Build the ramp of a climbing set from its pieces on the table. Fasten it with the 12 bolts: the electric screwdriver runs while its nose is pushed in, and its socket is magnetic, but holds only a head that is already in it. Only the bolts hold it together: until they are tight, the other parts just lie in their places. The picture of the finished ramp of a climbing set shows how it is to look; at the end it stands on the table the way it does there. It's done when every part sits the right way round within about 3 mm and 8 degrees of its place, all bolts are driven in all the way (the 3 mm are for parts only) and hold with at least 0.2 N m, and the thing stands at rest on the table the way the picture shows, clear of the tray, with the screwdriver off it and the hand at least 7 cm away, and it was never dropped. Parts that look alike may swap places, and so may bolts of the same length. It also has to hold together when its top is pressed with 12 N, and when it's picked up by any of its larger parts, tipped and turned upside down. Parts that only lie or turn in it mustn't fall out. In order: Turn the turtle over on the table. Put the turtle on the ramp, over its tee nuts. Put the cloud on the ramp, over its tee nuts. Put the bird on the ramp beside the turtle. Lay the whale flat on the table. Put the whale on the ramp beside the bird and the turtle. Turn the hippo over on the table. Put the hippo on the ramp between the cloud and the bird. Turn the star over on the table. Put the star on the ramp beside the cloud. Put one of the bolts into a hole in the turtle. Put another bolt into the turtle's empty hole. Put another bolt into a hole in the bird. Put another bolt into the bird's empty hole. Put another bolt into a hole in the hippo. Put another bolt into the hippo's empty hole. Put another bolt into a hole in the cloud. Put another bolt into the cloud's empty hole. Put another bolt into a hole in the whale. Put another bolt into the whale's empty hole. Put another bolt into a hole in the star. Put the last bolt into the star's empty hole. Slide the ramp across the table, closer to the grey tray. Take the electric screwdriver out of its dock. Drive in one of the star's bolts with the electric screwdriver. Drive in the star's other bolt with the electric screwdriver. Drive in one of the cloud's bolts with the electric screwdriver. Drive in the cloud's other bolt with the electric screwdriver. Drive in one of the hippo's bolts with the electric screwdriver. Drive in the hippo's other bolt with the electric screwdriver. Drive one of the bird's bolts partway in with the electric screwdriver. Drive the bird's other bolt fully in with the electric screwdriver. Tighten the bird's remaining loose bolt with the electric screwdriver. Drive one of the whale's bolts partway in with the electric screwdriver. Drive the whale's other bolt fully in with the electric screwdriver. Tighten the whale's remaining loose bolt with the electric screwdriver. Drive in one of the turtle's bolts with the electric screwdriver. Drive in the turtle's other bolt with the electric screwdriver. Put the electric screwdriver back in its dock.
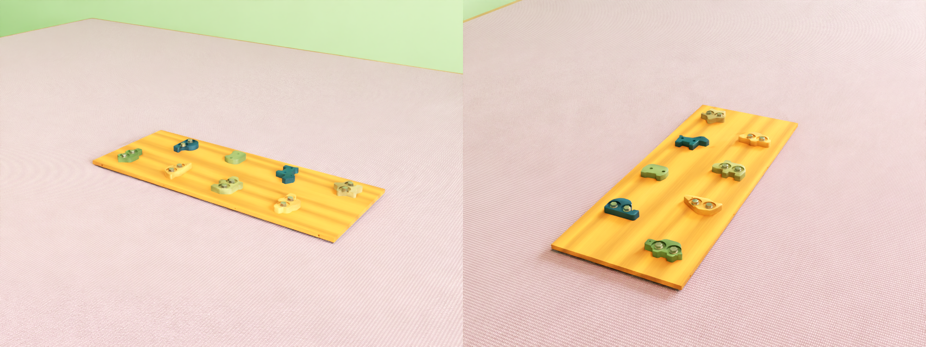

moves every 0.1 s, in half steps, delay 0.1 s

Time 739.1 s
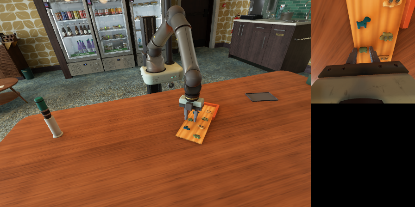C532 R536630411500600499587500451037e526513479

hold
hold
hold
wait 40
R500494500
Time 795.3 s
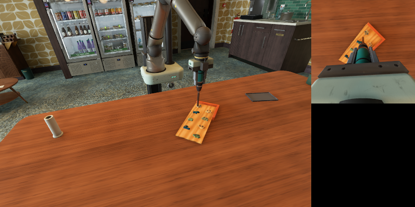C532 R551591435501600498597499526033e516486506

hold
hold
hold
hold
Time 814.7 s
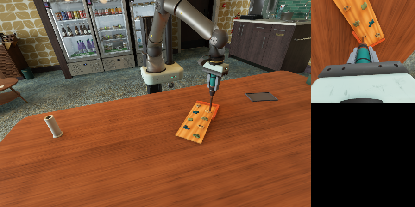C532 R566593425502600501447500585033e513497489

hold
hold
hold
hold
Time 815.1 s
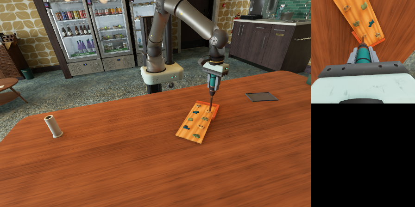C532 R566593425502600502446500584033e513497489

hold
hold
hold
hold
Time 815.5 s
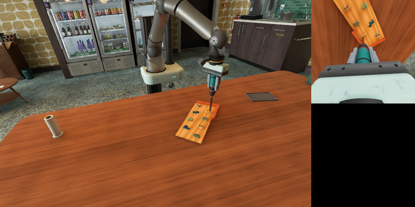C532 R566593425502600502446500584033e513497489

hold
hold
hold
hold
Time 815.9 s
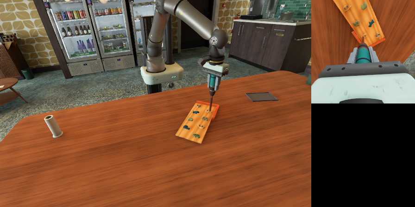C532 R566593425502600501446500584033e513497489

hold
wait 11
R500504500
R498508501
R498510501
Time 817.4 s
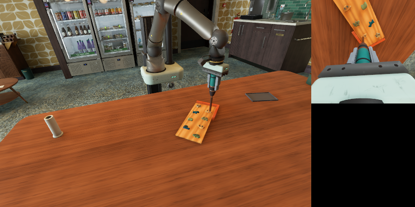C532 R566593425502600501446500584033e513497489

R500510500500502500500
hold
hold
hold
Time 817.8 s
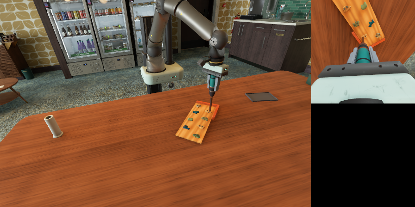C532 R566594425502600501447500585033e513497488

hold
hold
hold
hold
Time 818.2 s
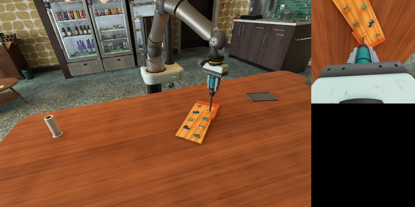C532 R566594425502600501447500585033e513497488

R500508500
hold
hold
R502508499
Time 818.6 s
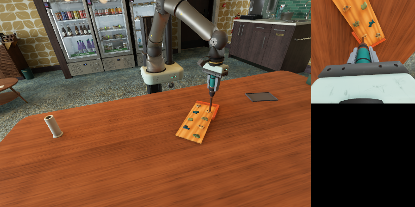C532 R566594425502600501447500585033e513497488

R502512499
R503512501
R503512501500500500500
R500514500
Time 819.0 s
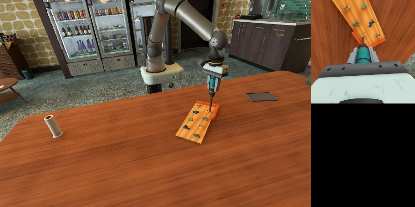C532 R566595425501600501447500585033e514497488

R500516500
R500518500
R500520500
R500522500
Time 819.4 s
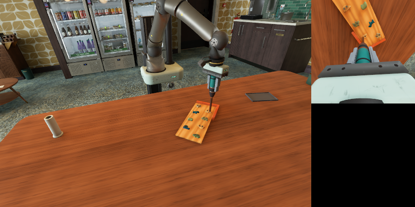C532 R566595425501600501447500585033e514497488

hold
R500522500
hold
hold
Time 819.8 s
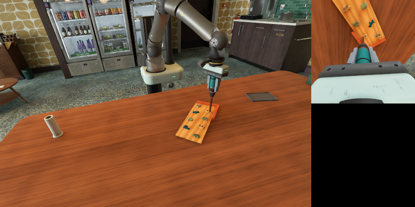C532 R566595425501600501447500585033e514498488

R500522500
hold
hold
hold
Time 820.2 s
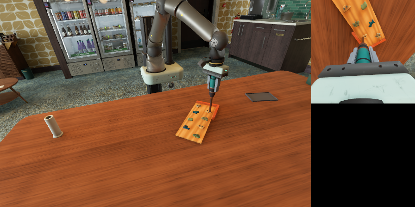C532 R566595425501600501447500585033e514498488

hold
hold
hold
hold
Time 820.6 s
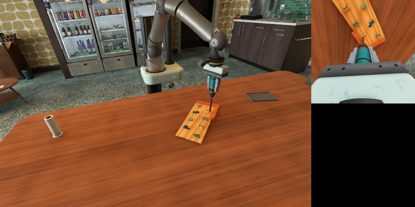C532 R566595425501600501447500585033e514498488

hold
hold
hold
hold
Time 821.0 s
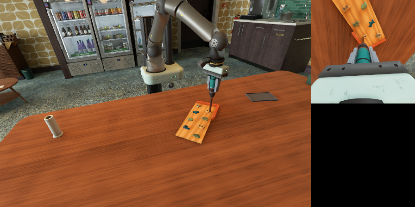C532 R566596425501600501447500585033e514498488

hold
hold
hold
hold
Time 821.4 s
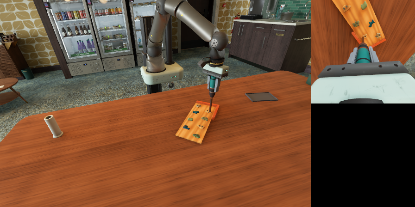C532 R566596425501600501447500585033e514498488

hold
hold
hold
hold
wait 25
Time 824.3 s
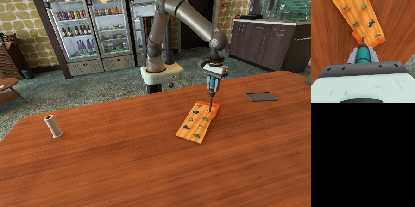C532 R566596425501600501447500585033e514498488

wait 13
R500516500
R502512499
R502506499
R502500499
R500496496502502496500
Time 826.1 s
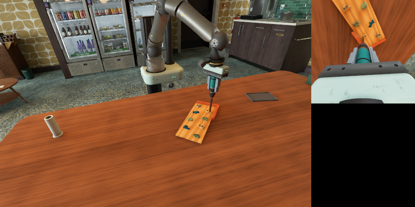C532 R566595425501600501447499585033e514498488

R494498485511502491500
R488502475520500486500
R485504470525500483500
R483504466527500482500
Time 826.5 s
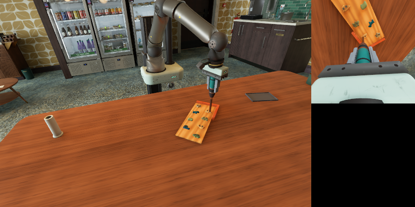C532 R565595422506599510447494585033e511501483

R483508463528500481500
R483510466527500482500
R483508471523500484500
R485500479519502489500
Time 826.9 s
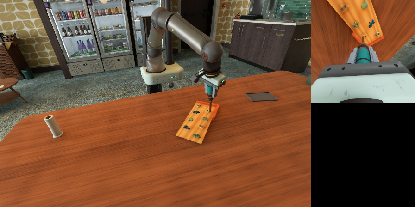C532 R561596415519593531446483582033e506515471

R492488486510504497500
R496480498501518509500
R502486508500544523500
R504492514500564535500
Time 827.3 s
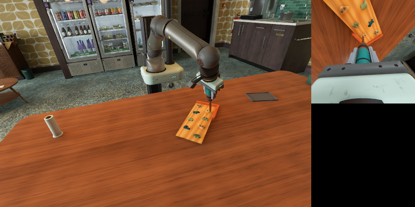C532 R559595411523590538451477584033e505520468

R505494516499576538500
R503492517497580534500
R502492515495582531500
R504492514492584530500
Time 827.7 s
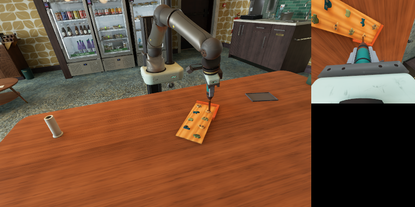C532 R560593415516595526509473596033e510509476

R505492516490586527500
R505492516490586522500
R503492517488586519500
R504494514488580516500
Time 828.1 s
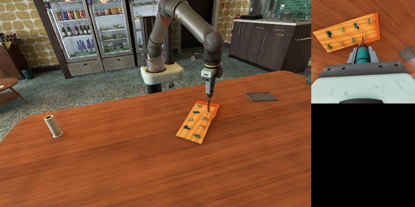C532 R560592418508599510570487570033e517500487

R504492511488568511500
R502494508491550508500
R501496506495524503500
hold
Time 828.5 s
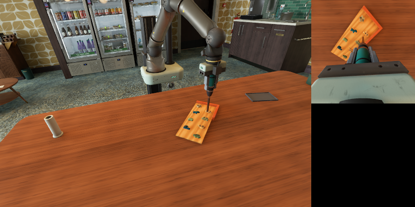C532 R561591421501600499596499527033e523495495

hold
hold
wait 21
R501498506500502500500
R506498518500504500500
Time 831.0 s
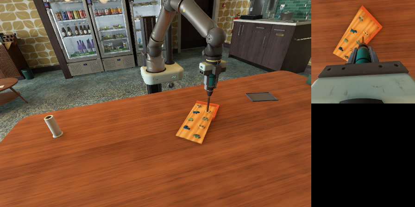C532 R561591421501600498597499525033e523495495

R510500524500504500500
R509504523
R505508516500502500500
R502508508
